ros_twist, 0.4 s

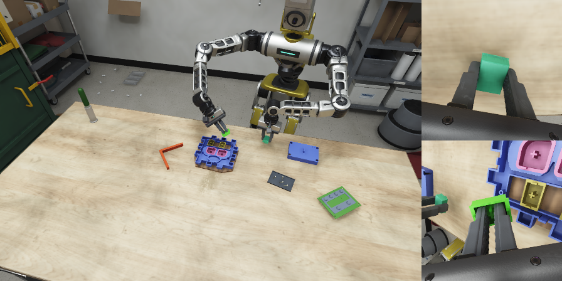R 526 -159 118, -4 63 -77, 50 -66 -56, 9. L 416 39 55, -1 0 -100, -3 -100 0, 30. Base. Camera 1387 198 983, -63 -32 -71, -45 89 0

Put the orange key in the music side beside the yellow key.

right_twist: {linear: {x: 0.032, y: -0.033, z: -0.039}, angular: {x: -0.52, y: -0.55, z: 0.84}}
right_gripper: {position: 0.000}
left_twist: {linear: {x: 0.000, y: 0.000, z: 0.000}, angular: {x: 0.00, y: 0.00, z: 0.00}}
left_gripper: {position: 0.020}
cmd_vel: {linear: {x: 0.000, y: 0.000}, angular: {z: 0.000}}
